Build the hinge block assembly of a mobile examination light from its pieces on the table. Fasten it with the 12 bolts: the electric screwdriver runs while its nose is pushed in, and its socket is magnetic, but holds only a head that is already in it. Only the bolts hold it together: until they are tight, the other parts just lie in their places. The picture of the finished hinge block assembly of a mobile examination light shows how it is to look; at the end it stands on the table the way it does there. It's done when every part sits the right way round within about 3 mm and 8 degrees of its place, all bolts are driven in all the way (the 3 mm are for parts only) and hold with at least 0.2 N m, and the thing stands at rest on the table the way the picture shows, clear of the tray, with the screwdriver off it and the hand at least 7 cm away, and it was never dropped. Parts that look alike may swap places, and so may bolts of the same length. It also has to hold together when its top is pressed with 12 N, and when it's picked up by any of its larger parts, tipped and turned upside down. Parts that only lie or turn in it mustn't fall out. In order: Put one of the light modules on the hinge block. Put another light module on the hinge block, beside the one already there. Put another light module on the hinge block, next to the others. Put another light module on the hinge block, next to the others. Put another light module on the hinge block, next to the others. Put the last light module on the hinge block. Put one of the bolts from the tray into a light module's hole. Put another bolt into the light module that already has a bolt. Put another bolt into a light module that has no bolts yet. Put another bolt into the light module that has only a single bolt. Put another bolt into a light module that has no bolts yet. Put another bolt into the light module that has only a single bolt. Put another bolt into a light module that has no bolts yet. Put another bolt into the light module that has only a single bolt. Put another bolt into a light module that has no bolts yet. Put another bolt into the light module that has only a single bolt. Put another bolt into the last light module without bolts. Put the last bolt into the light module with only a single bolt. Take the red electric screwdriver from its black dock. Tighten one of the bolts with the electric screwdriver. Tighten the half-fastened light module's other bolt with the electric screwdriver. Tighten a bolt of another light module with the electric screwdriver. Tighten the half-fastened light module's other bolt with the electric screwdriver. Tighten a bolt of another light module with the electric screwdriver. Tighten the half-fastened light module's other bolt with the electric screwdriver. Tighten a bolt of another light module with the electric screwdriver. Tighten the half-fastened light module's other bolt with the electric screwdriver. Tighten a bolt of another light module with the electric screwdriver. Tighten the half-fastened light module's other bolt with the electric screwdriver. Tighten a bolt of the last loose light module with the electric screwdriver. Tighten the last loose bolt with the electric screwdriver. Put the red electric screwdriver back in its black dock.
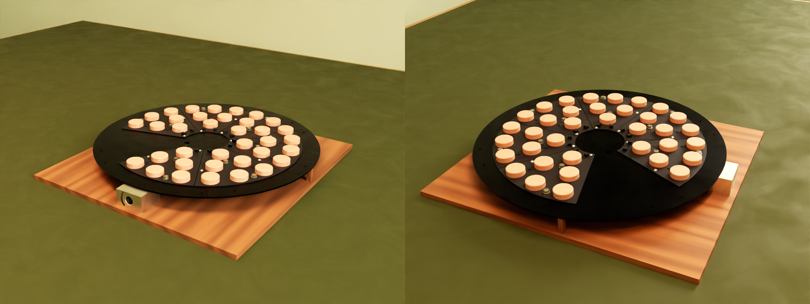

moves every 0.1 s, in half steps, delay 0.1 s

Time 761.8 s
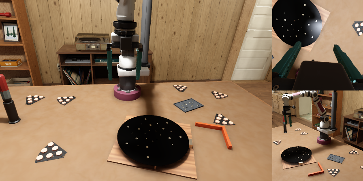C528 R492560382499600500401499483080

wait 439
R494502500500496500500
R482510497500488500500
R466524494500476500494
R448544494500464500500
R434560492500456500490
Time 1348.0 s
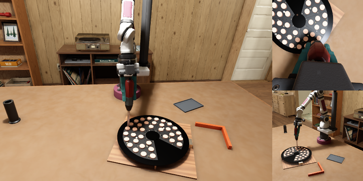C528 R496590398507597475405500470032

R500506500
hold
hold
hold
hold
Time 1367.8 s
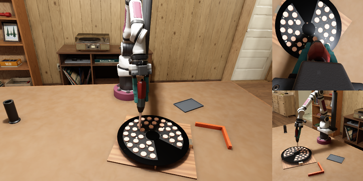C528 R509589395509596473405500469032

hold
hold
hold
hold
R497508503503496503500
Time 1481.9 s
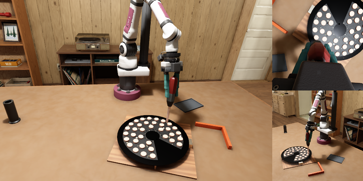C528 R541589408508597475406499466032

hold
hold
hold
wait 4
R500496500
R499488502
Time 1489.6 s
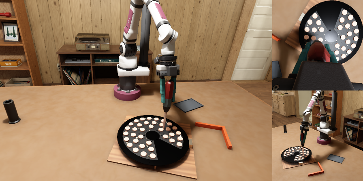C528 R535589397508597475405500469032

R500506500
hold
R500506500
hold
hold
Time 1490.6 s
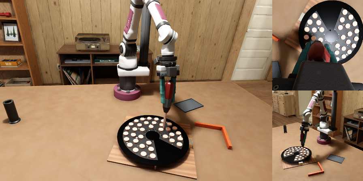C528 R535590397508596475405500469032

R500506500
hold
R500506500
R500508500
hold
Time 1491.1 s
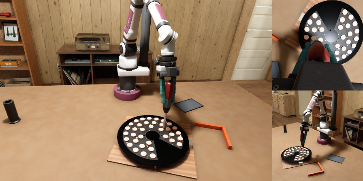C528 R535590397508596475405499469032

hold
hold
hold
hold
hold
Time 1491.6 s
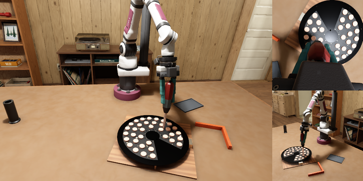C528 R535590397508596475405499469032

R500506500
hold
hold
hold
hold
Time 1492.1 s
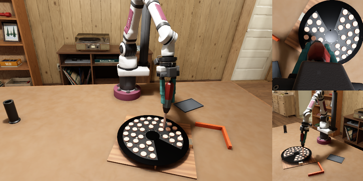C528 R536590397508596475405499469032

hold
R500506500
hold
hold
hold
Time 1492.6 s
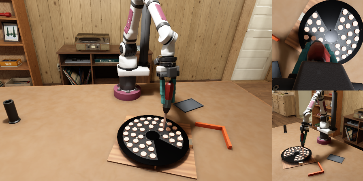C528 R535590397508596475405499469032

hold
hold
R500502500500498500500
R500496500500494500500
R500496500500494500500
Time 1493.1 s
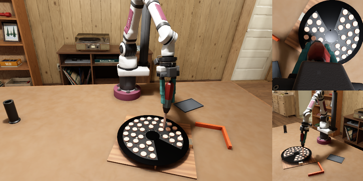C528 R536590397508596475405499469032

hold
hold
hold
hold
hold
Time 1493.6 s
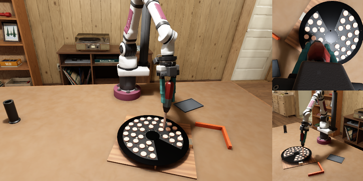C528 R536590397508596475406499466032

hold
hold
hold
R500498500
R500494500
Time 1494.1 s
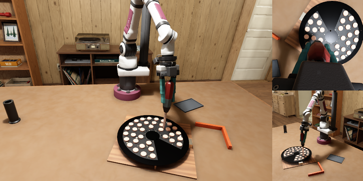C528 R536590397508596475406499466032

R500492500
R500490500
hold
hold
hold
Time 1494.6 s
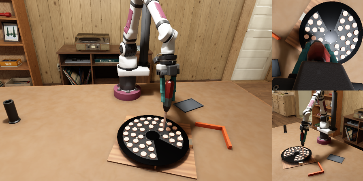C528 R536589397508597475406499466032

hold
hold
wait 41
R500494500
R500484500
R505480493
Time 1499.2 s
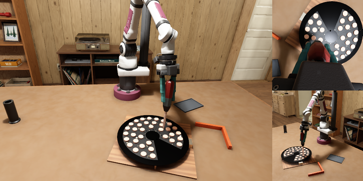C528 R536588397508597475406499466032

R518486482
R532492470500502500500
R542494461
R545496458498502499500
R543498459498504499500
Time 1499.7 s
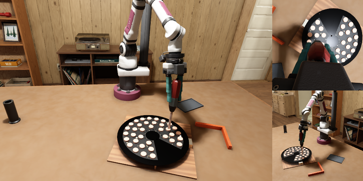C528 R542585391507597476406499467032

R537500463
R527500472
R516500483498502499500
hold
hold
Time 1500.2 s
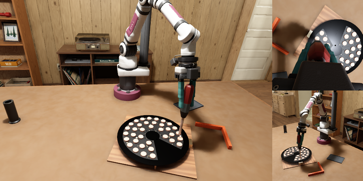C528 R550586383507597475405499470032

hold
R500498500
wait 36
R505500504
R510504513
R509506515
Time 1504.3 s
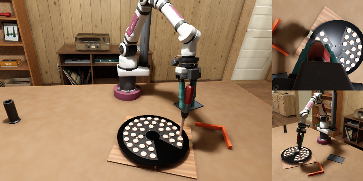C528 R551586383507597475405499470032

R507504509
R503504503
R501504503
R499502502
R501502503
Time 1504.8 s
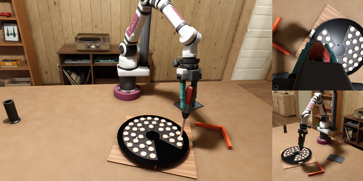C528 R552588385507597475405499470032

hold
R503500503
hold
R500500500
R497500497
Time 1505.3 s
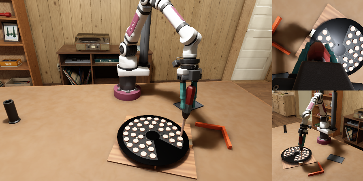C528 R553588386507596475405499470032

R497500497
R497500497
hold
R499500497
R498502499
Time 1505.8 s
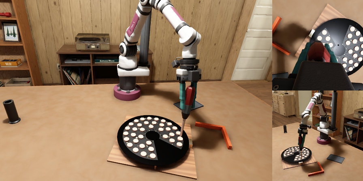C528 R552588385507597475405499470032

R500504500
R500508500
R502508501
R500508500
hold
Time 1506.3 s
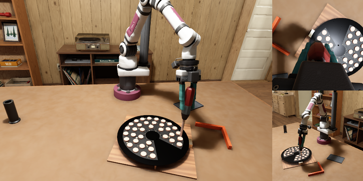C528 R552589385507596475405499470032

R500506500
R500506500
R500506500
hold
hold
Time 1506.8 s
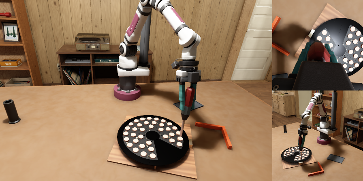C528 R552590385507596475405499470032

hold
R500506500
hold
hold
R500506500
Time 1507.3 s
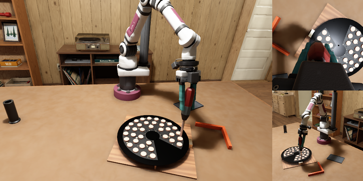C528 R552590385507596475405499470032

hold
hold
R500506500
hold
R501506498
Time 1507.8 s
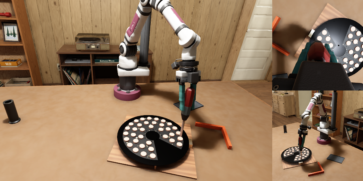C528 R552590385507596475405499470032

hold
R500508500
hold
hold
hold
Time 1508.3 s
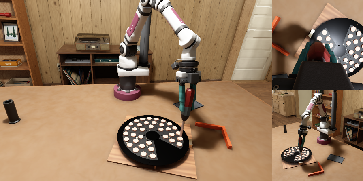C528 R552590385507597475405499470032

hold
hold
hold
hold
hold
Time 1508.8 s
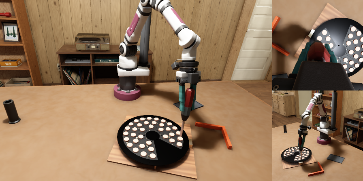C528 R552590385507597475405499470032

hold
hold
hold
hold
hold
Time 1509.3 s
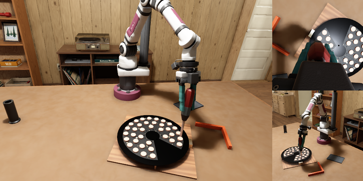C528 R552590385507597475405499470032

hold
hold
hold
R500502500500498500500
R502496501500494500500
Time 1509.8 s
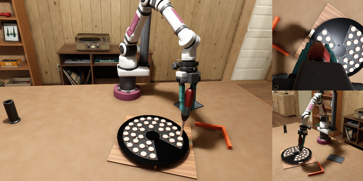C528 R552590385507597475405499470032

R502496501500492500500
hold
R500500500
hold
hold
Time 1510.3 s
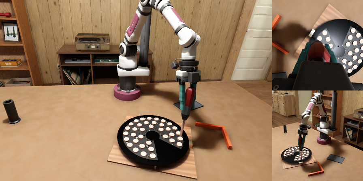C528 R552590385508597475406499466032

hold
hold
hold
hold
R500498500
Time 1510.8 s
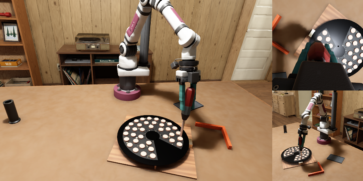C528 R552590385508597475406499466032

R500494500
R500492500
R500490500
hold
hold
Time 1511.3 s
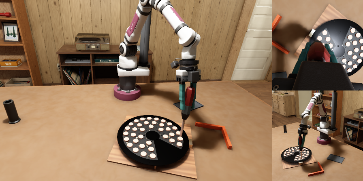C528 R552589385508597475406499466032

hold
hold
hold
hold
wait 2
R500494500
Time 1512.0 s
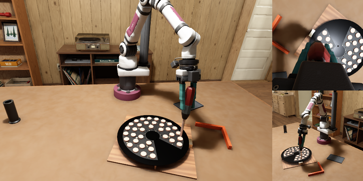C528 R552589385508597475406499466032

R500486500
R496482498
R483484495500502500500
R469488491500504500500
R461494490500504500500
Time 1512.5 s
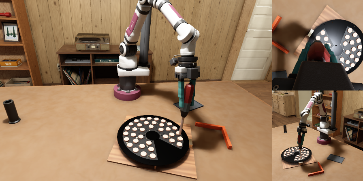C528 R550586384508597475406499467032

R461496488500504500500
R469498491
R481500494500502500500
R490500498
hold
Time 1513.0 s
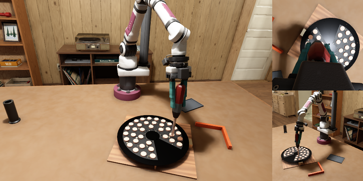C528 R542585382508597475405500469032

hold
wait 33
R497500501
R493504501
R492506503
R495508502
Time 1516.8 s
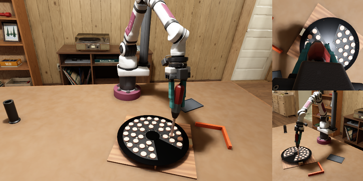C528 R541586382508597475405500469032

R497506501
R500504500
R502502501
R503502499
R503500499
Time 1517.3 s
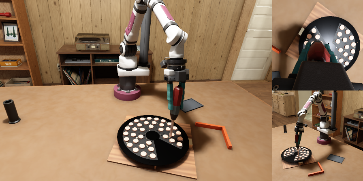C528 R540588382508597475405499469032

R504500500
R502500501
R497498501
R495498502
R493500501
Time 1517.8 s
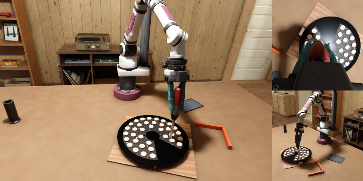C528 R541588382508597475405500469032

hold
R496500500
R497502501
R500502500
R500504500
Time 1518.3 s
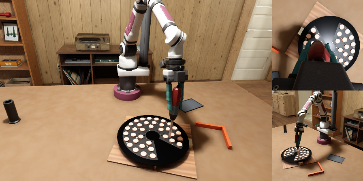C528 R540589383508596475405500469032

R500506500
R500508500
R500508500
R498508499
hold
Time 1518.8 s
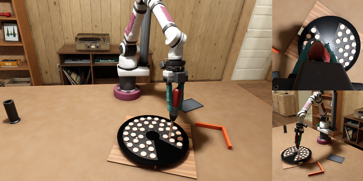C528 R540589382508597475405500469032

R500506500
hold
hold
R500506500
hold
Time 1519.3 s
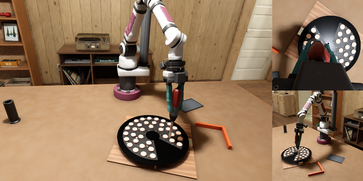C528 R540590382508597475405500469032

R500506500
hold
hold
hold
R500506500
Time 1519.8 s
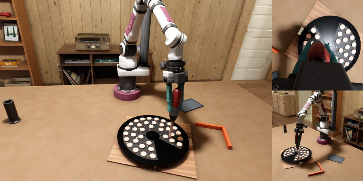C528 R540590382508597475405500469032

hold
hold
hold
R500506500
hold
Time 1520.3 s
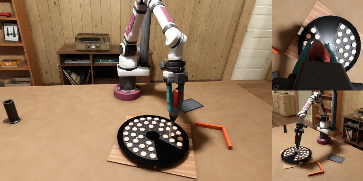C528 R540590382508597475405500469032

hold
hold
hold
hold
hold
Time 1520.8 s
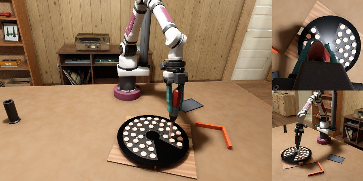C528 R540590382508597475405499469032

R500506500
hold
hold
hold
hold
